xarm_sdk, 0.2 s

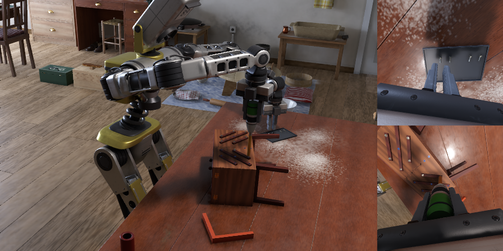R 499 -68 305, 0 0 -100, 100 0 0, 37. L 401 444 47, 0 0 -100, 71 70 0, 12. Base. Camera 987 -1352 885, -45 79 -41, 86 50 2
right.set_servo_cartesian([499.0, -68.3, 305.5, -179.9, -0.1, 90.1])
right.set_gripper_position(283)
left.set_servo_cartesian([401.0, 444.1, 47.0, 179.8, -0.2, 134.8])
left.set_gripper_position(96)
base.move(0.0, 0.0, 0.0)

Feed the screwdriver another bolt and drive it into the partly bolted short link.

right.set_servo_cartesian([499.2, -68.8, 304.5, -180.0, 0.2, 90.1])
right.set_gripper_position(0)
left.set_servo_cartesian([401.1, 443.9, 47.0, 179.8, -0.2, 135.0])
